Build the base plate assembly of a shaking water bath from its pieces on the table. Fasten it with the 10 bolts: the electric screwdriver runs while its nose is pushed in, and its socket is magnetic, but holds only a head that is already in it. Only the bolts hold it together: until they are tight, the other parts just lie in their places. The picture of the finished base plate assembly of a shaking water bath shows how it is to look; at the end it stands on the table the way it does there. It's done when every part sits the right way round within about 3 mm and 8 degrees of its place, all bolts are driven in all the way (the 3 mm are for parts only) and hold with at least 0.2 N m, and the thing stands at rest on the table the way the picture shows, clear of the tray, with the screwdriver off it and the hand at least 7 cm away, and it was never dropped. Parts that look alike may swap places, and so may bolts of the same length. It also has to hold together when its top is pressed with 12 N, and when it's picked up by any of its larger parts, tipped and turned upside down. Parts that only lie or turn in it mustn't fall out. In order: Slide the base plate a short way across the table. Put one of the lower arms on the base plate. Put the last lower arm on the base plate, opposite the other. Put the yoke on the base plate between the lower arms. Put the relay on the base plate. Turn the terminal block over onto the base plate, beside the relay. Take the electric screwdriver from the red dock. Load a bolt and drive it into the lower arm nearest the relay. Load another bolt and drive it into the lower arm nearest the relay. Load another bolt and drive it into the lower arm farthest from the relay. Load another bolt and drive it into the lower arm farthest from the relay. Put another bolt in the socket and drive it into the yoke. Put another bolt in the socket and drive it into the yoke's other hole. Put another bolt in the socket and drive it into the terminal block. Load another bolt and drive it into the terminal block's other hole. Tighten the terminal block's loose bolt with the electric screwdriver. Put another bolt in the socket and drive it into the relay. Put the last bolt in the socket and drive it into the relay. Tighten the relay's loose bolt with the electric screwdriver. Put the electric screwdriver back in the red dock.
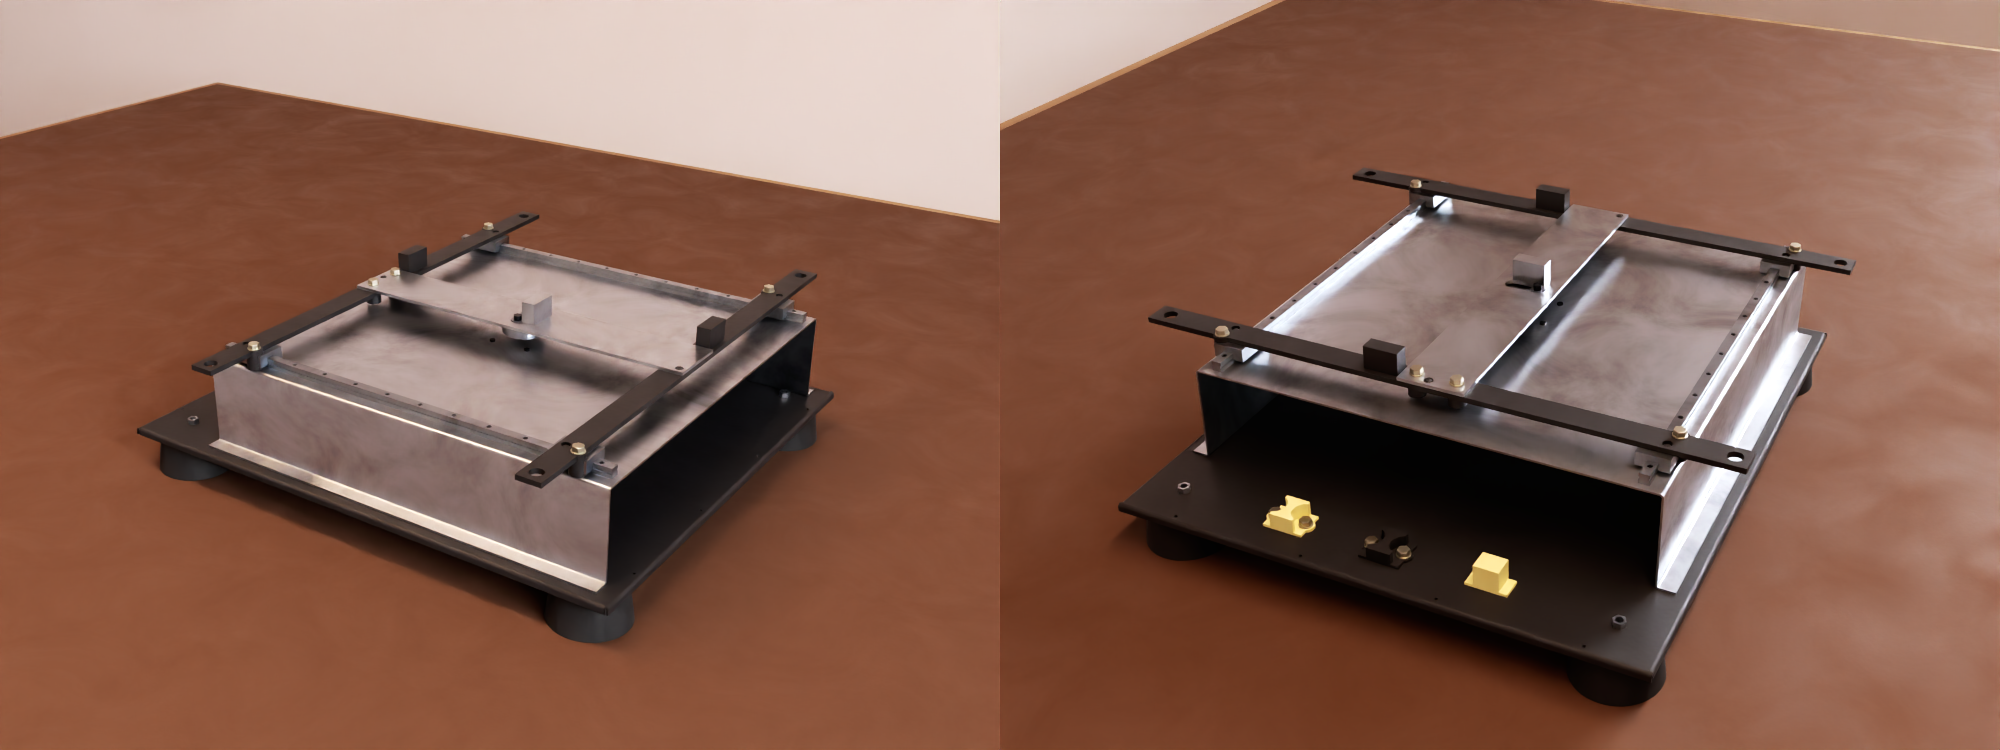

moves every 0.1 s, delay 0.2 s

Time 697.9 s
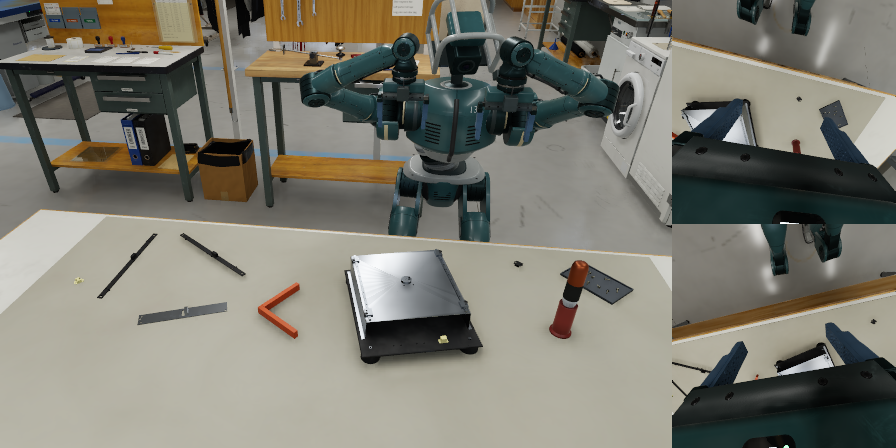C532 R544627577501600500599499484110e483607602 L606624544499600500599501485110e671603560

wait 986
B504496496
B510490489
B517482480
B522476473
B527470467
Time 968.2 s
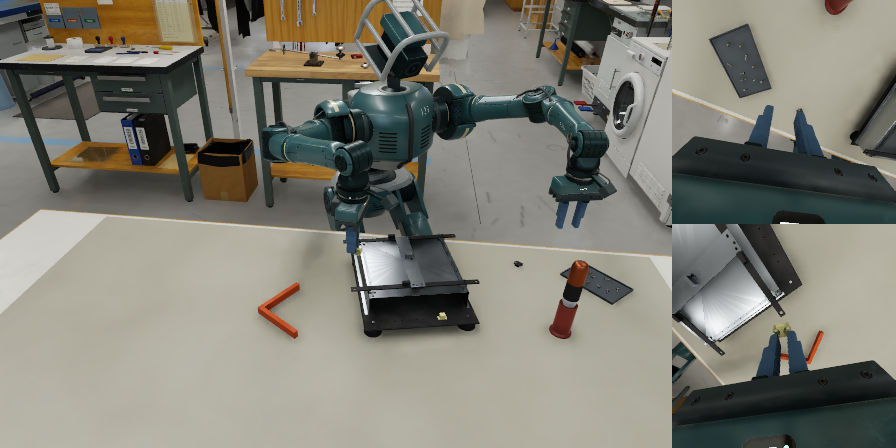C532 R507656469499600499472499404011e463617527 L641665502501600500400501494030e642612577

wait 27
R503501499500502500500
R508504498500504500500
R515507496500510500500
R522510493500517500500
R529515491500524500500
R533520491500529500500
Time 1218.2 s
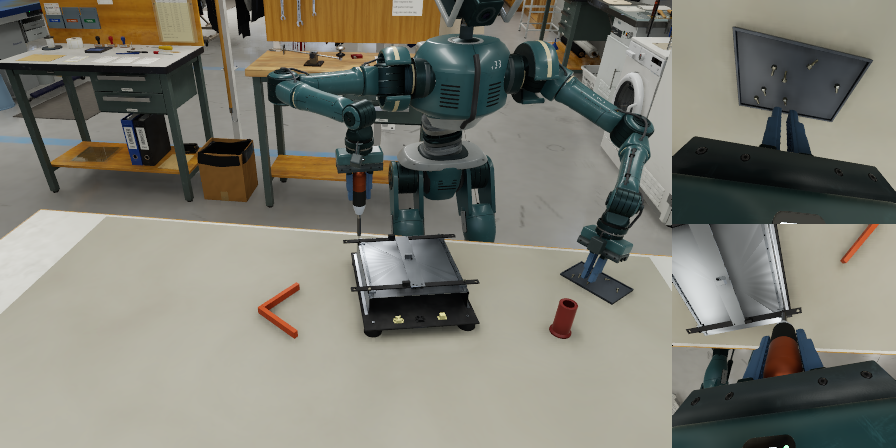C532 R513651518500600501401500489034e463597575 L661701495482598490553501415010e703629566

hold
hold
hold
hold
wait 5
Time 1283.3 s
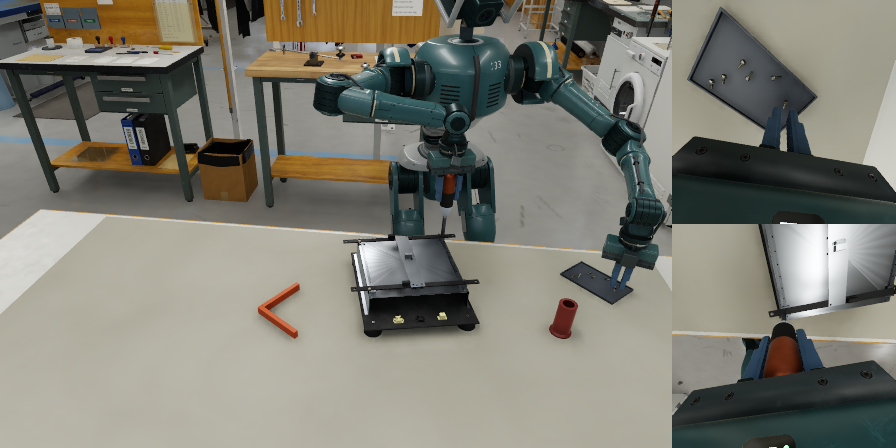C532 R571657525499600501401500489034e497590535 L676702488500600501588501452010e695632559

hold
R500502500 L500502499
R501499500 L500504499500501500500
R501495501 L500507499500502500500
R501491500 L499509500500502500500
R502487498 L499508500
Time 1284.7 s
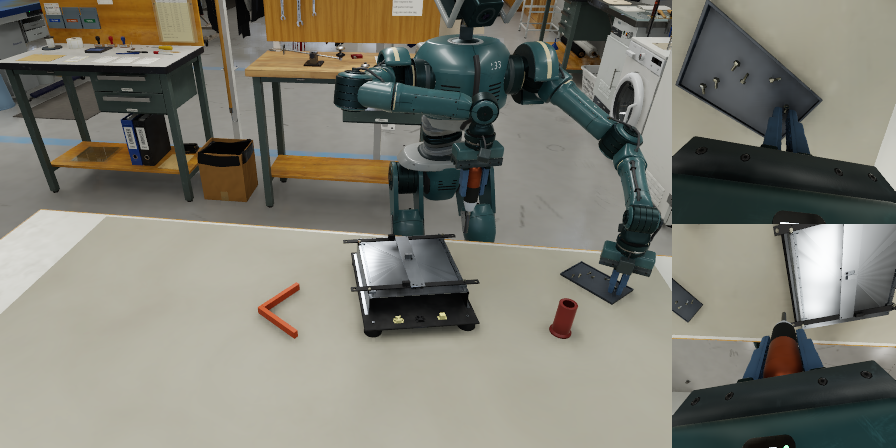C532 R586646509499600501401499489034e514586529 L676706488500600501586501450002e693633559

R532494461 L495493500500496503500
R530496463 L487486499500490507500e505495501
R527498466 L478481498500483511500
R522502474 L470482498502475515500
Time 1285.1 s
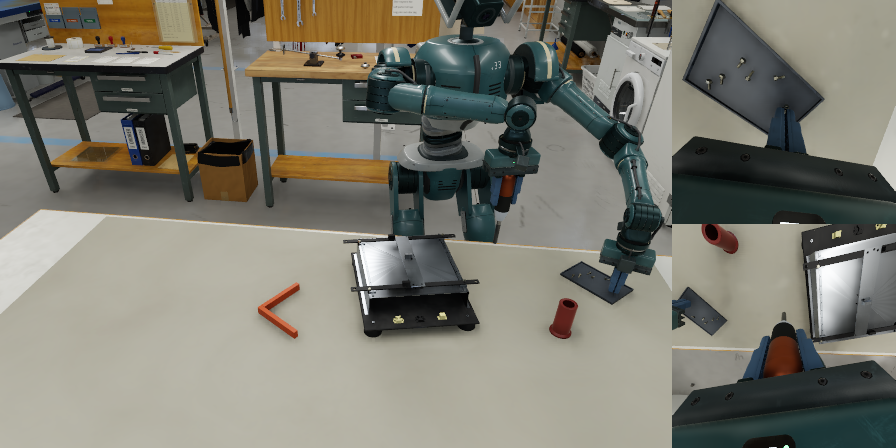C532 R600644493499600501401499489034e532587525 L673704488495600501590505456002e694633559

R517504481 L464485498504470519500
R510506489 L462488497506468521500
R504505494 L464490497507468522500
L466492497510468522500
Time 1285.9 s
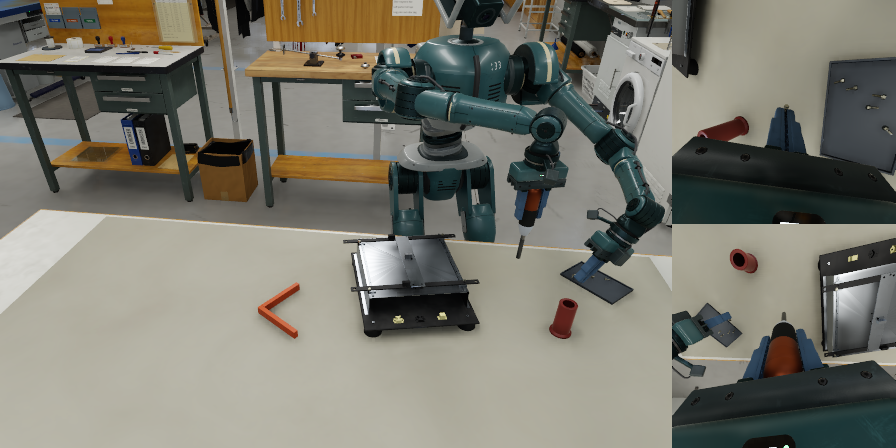C532 R607646483499600500401499489034e544590525 L646694486444582495574553541002e692640561

L468492498521475523500
L468491498523477523500
L468491497524479524500
L467490496525482524500
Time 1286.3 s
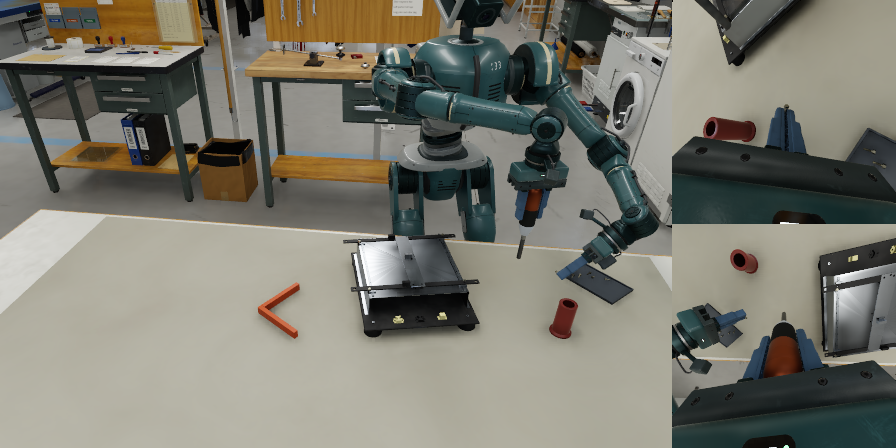C532 R608646483499600501401499489034e545590525 L632690485422562492534553578002e687645562

L466489496526484523500
L465489497527486522500
L466489497525488520500
L470489496520492517500
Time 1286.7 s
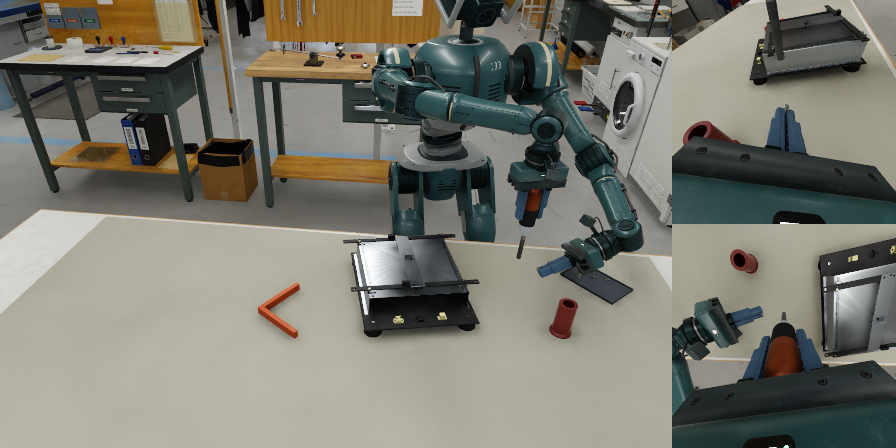C532 R608646483499600501401499489034e545590525 L618685483407536490499524597002e679650561

L475491497514495512500
L483493498508497507500
L490496500
hold
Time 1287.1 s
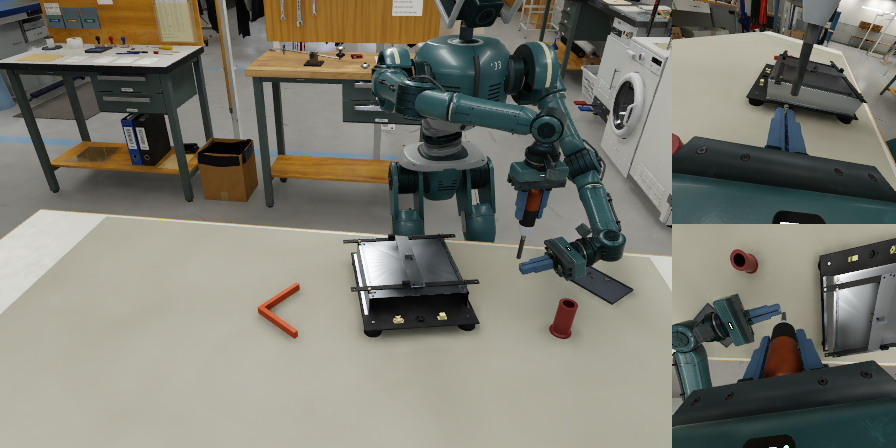C532 R608646483499600501401499489034e545590525 L608682482403521488488500599002e672652560

L499500500500500500500
hold
L500500500
hold
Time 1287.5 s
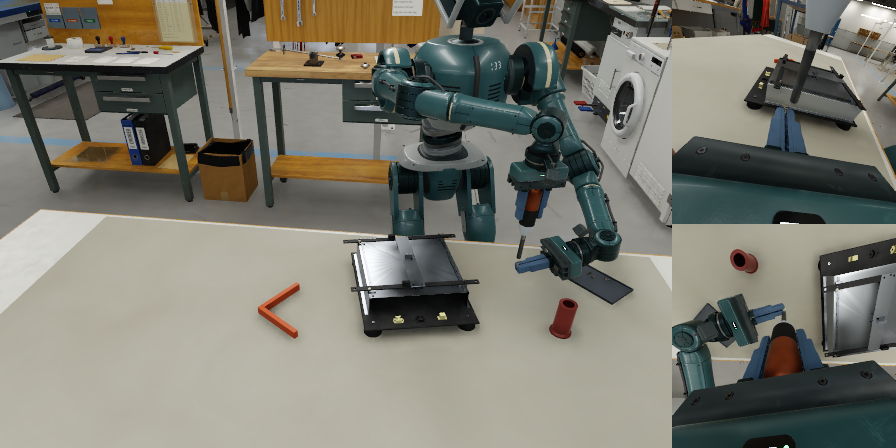C532 R608646483499600501401499489034e545590525 L606681482403521488488499599002e671652560

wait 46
L500499501
L500497502500500502500
L501496503500500503500
L501496504499501504500e504501502
L500496503499500503500
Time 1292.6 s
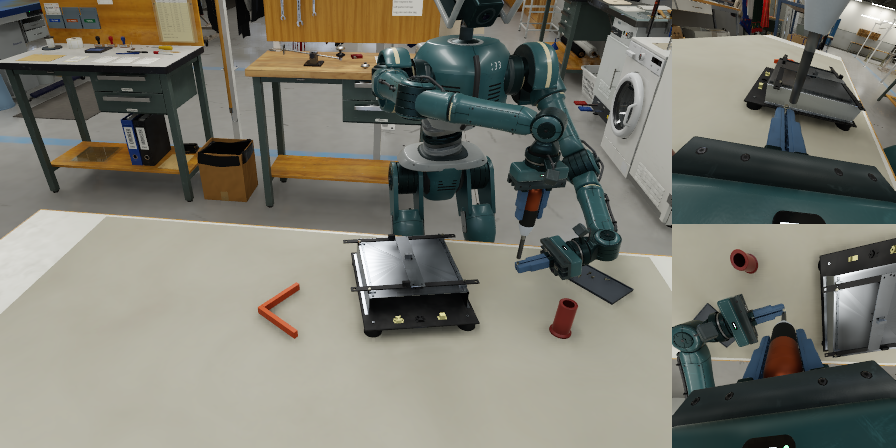C532 R608646483499600501401499489034e545590525 L607681482403519488488499599002e672653561

L499495501500500502500
L500496500
L501497501
L501498502
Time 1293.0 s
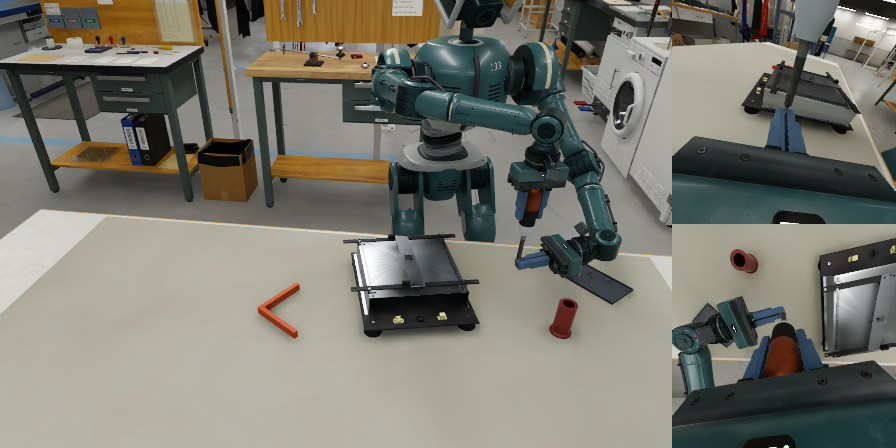C532 R608646483499600501401499489034e545590525 L607679483402516488488499599002e673653561

L500497502
L499497501
L498497500
L499497499
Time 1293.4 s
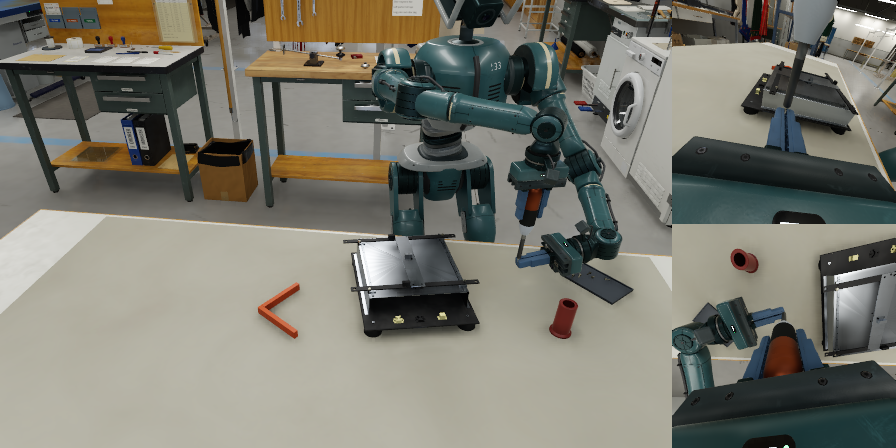C532 R608646484499600501401499489034e545590525 L607678484402516488488499599002e674654562

L500496499
R500501501500507500500
R500501501500521500500e500496500
R500502501500533500500 L499497500500500502500
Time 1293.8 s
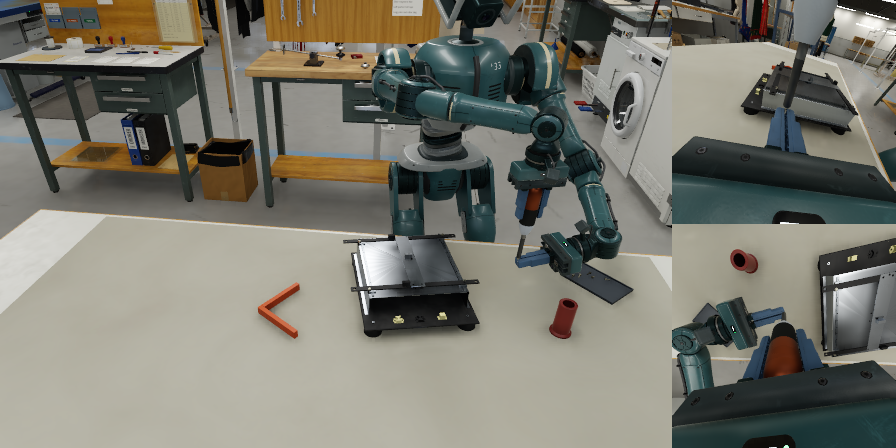C532 R608646483499600501401499490034e545590525 L607678484402516488488499599002e674653562

R500501500500539500500
R500502500501540500500 L499499500499500503500
R500502500500539500500 L500498500499500503500
R500502501500539500500 L499499500500500503500
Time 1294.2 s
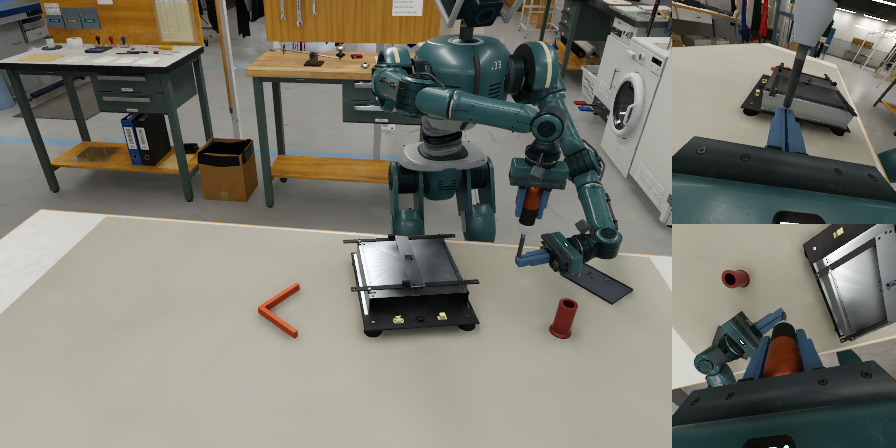C532 R607645483499600501406498535034e545588525 L607678484402515488488499599001e673653562

R500501501500538500500 L499498500500500503500
R500501500500523500500
R500501500500493499500
R500501501500470499500
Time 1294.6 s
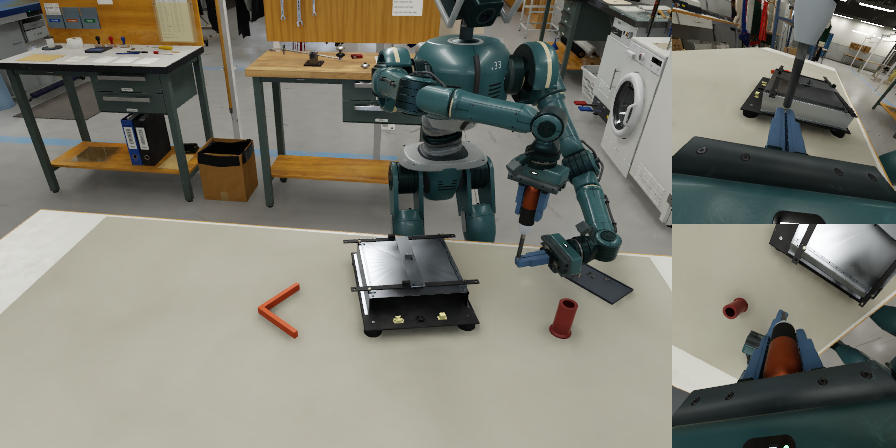C532 R607645483499600501437498578034e545588525 L606678484401511488488499599001e672653562

R500502501500460500500 L500499500500500501500
R501502500500457500500
R501502500500456500500
R500502500500456500500
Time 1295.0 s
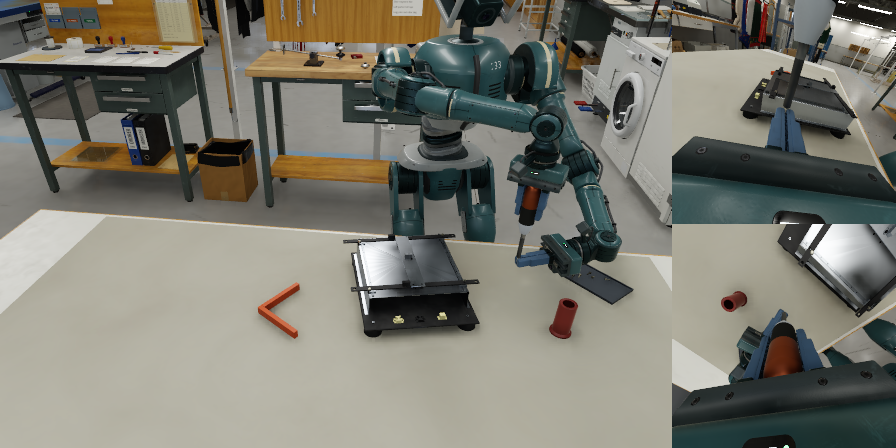C532 R607645483499600501416499554034e545588525 L606678484401511488488499599001e672653561

R500502501500456499500
R500502500500467499500
R500502500500489500500
R500502500500505500500
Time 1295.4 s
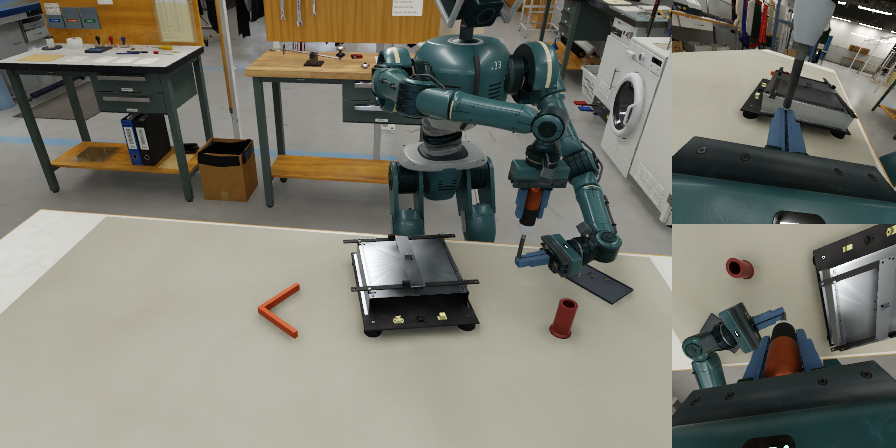C532 R608646483499600500401499488034e545590525 L606678484401511488488499599001e672653561

hold
hold
hold
hold
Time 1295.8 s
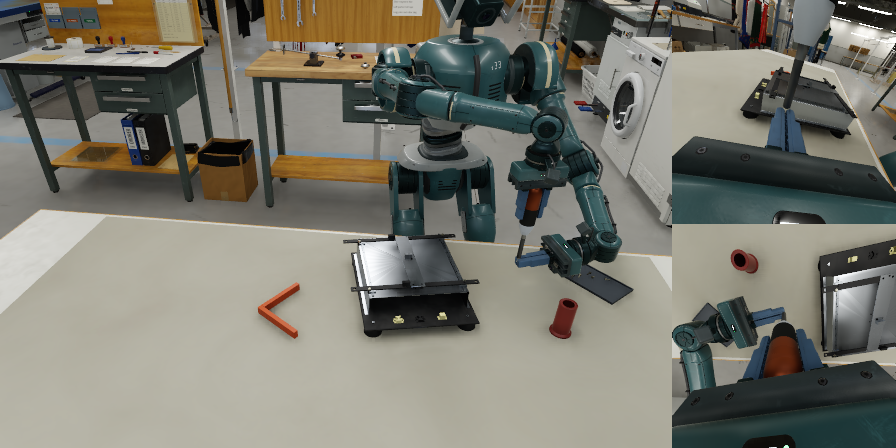C532 R608646483499600501401499489034e545590525 L606678484401511488488499599002e672653561

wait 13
R500501501500490500500
R500501500500475500500
R500501500500465500500 L500498500
R500502500500461500500
R500501501500461500500
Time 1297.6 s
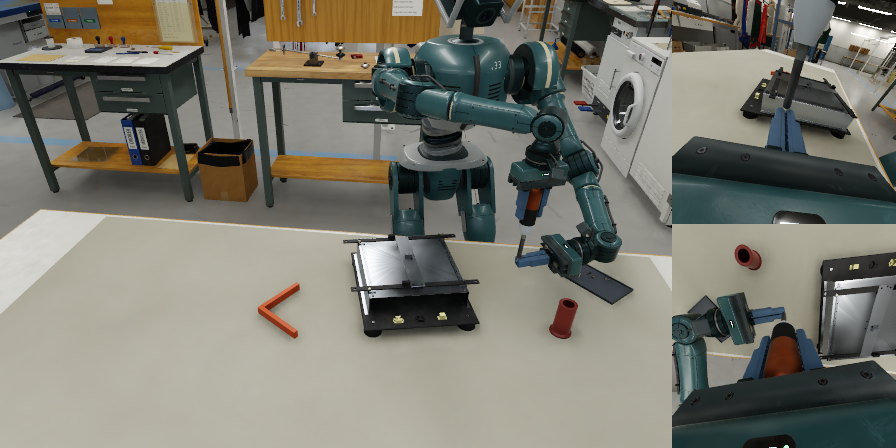C532 R608646483499600500406499467034e545590525 L606678484401511488488499599001e672653561

R500501501500461500500
R500501501500461500500
R499501501500462500500
R499501501500483500500
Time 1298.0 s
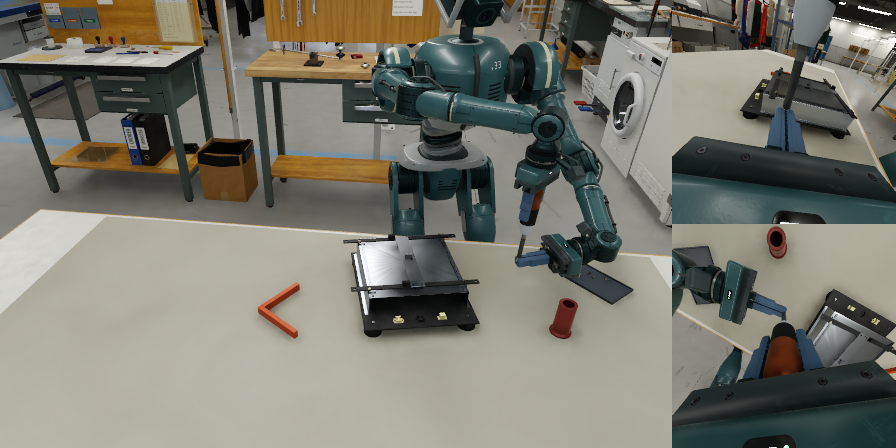C532 R608646484499600499437499422034e545591525 L606677483401511488488499599001e672653561

R500500500501513500500
R500500500501534500500
R500500500500540500500
R500500501500542500500
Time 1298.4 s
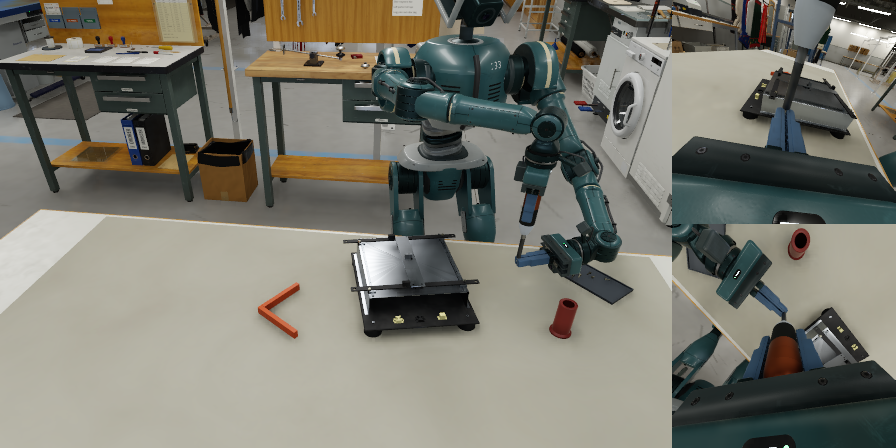C532 R607646484499600499449499414034e545591525 L606677484401511488488499599002e672653561

R500500501500543500500
R500500501500544500500
R500500501501543500500e501495501
R500500500501528500500
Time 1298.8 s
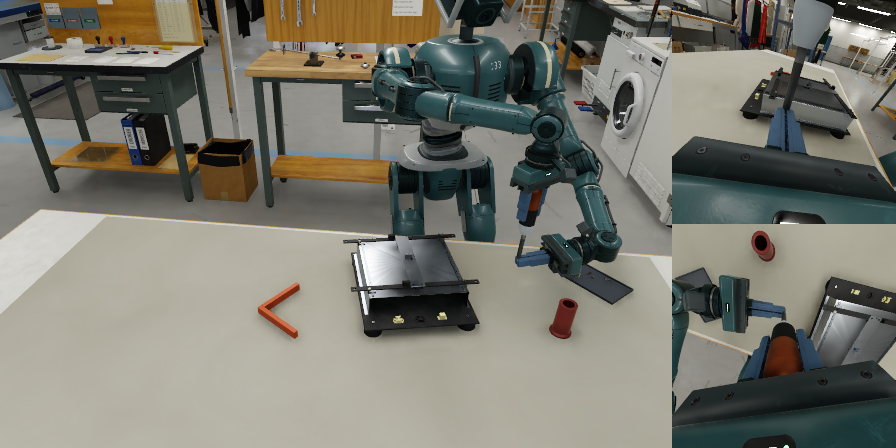C532 R608646484498600500407499464034e544590525 L606678484401511488488499599001e672653561

R500500500500505500500 L500499500
R500500501500493500500
hold
hold
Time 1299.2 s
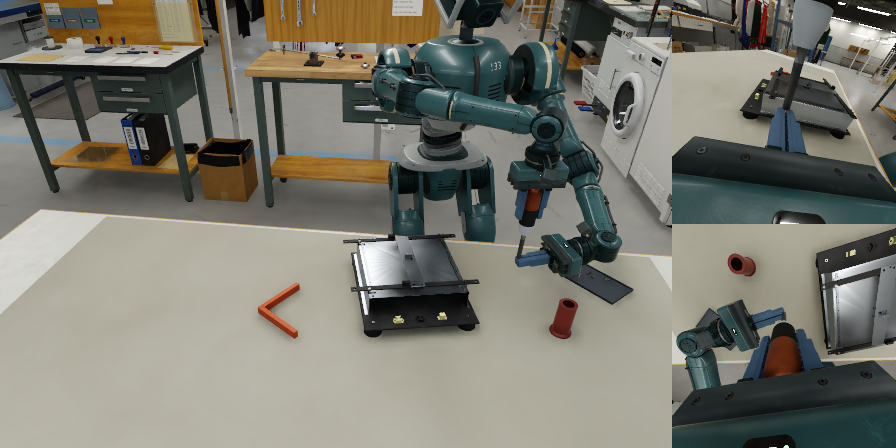C532 R608646483499600500400499494034e545589525 L606678483401511488488499599001e672654561

hold
hold
hold
hold
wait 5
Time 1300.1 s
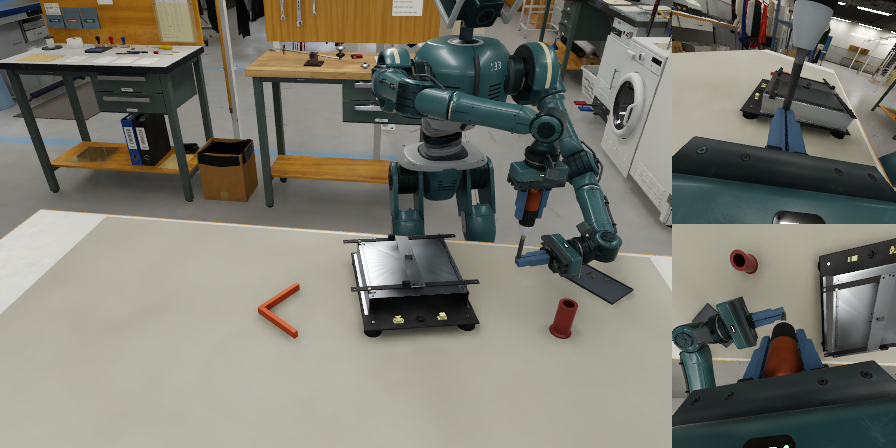C532 R607646483499600500401499489034e545589525 L606678484401511488488499599001e672654562

hold
hold
hold
hold
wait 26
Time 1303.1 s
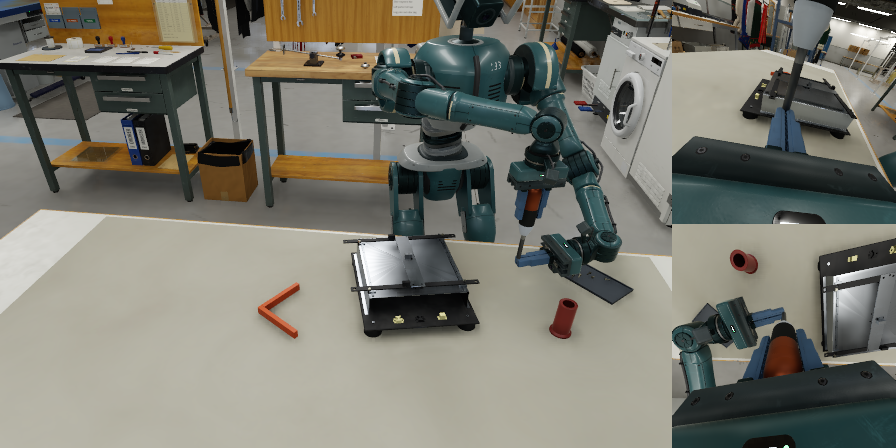C532 R607646483499600500401499489034e545589525 L606678484401511488488499599001e672654562

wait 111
L500500500
L500502500499500500514
L500502500500500500508
L500501500500500500500
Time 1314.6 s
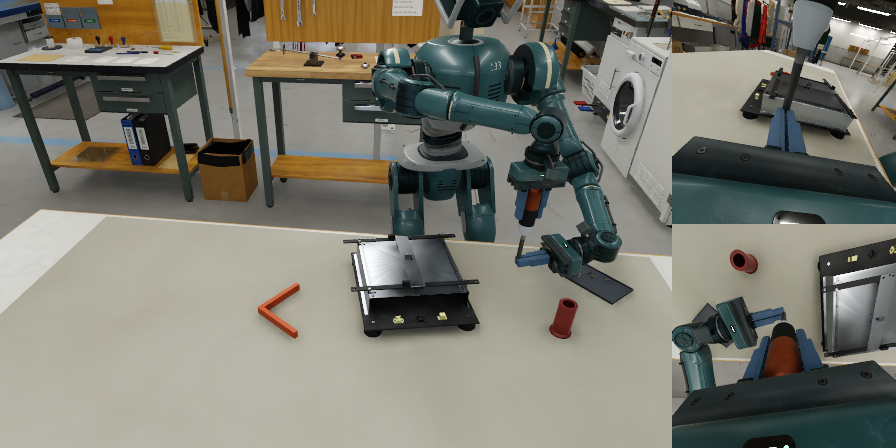C532 R607646483499600500401499489034e545589525 L606678484401510488488499599005e672654561

L500501500
hold
R500497500 L502501501
R500496500 L505501501
R497493500 L511503502497500499500
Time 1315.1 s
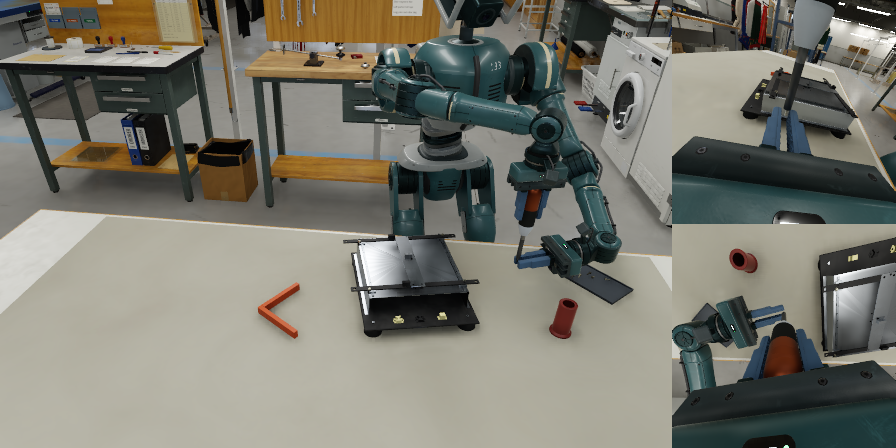C532 R607646484499600501401499489034e545590525 L606678483401510488488499599009e672654561

R493491499 L516504503493500497500
R482490496 L522505506485501492500
R471491493 L526504507476502488500
R457495491 L526505508469503484500
